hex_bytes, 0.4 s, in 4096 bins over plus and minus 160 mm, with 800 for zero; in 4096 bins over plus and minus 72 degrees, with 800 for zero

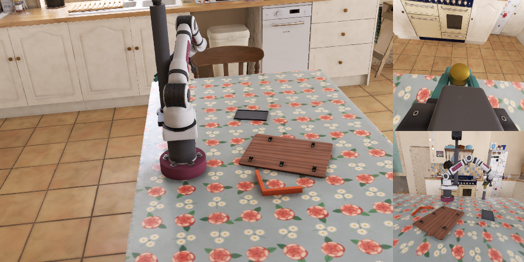R -222 629 1777, -82 58 -2, -3 -1 100, 36. Camera 819, -3 46 89, 100 7 0

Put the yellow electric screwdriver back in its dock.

7BB800838800800800AC1
